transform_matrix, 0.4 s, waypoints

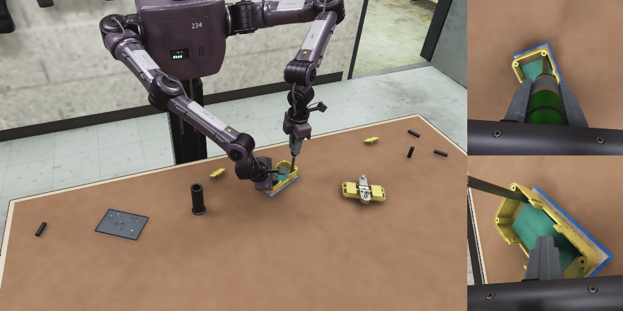R 474 207 801, -36 61 -71, 78 -22 -58, 0. L 459 281 910, -1 1 -100, 100 0 -1, 29. Base. Camera 1356 -212 1736, -73 22 -65, 30 95 -1
right matrix: 0.512 0.781 -0.358 0.474 0.761 -0.218 0.611 0.207 0.399 -0.585 -0.706 0.801; gripper: 0.000
left matrix: -0.001 1.000 -0.006 0.459 1.000 0.001 0.007 0.281 0.007 -0.006 -1.000 0.910; gripper: 0.029
base: 0.000 0.000 0.000

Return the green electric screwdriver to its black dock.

right matrix: 0.512 0.782 -0.355 0.475 0.760 -0.220 0.611 0.208 0.400 -0.583 -0.707 0.799
left matrix: -0.001 1.000 -0.006 0.459 1.000 0.001 0.002 0.281 0.002 -0.006 -1.000 0.966; gripper: 0.000
